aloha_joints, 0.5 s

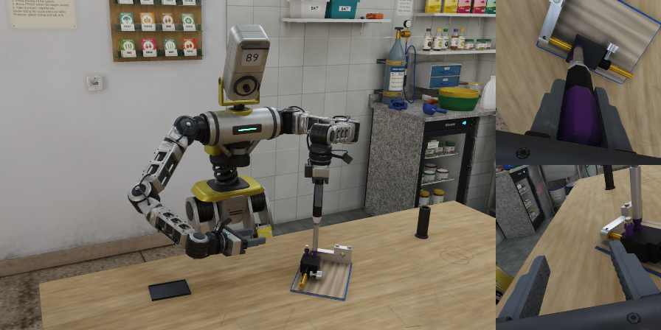R joints 38 43 -50 73 141 -78 81, 437 -132 121, -15 98 -13, 99 15 -1, 60. L joints 93 13 -82 70 -90 99 -64, 515 43 242, 0 0 -100, 85 -52 0, 27. Torso joints 390. Base. Camera 1633 -760 779, -85 43 -30, 45 90 1
[1.626, 0.229, -1.427, 1.219, -1.576, 1.736, -1.124, 0.25, 0.664, 0.758, -0.878, 1.278, 2.466, -1.358, 1.416, 0.55, 0.390, 0.000, 0.000, 0.000]

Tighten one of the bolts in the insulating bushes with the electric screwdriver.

[1.616, 0.227, -1.435, 1.218, -1.583, 1.728, -1.124, 0.00, 0.666, 0.756, -0.878, 1.276, 2.466, -1.359, 1.416, 0.55, 0.390, 0.000, 0.000, 0.000]
